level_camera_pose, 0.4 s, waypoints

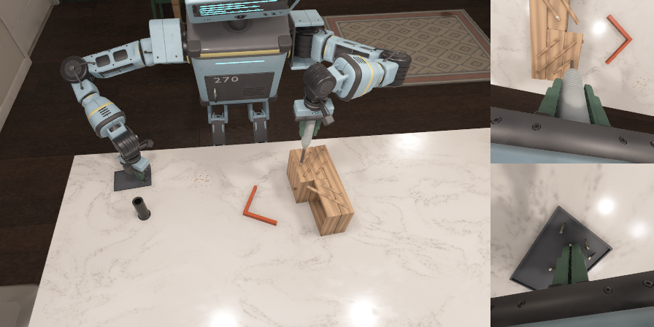R -432 1151 796, 0 100 0, 88 0 -47, 2. L 197 840 753, -2 100 -2, -99 -2 -10, 32. Base. Camera 1166, -1 80 60, 100 1 0
R392788449500600500588500453002 L549710438498600498401498490032 B500500500

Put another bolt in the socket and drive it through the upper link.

R392788449500600500588500453000 L553708443490599486401488491001
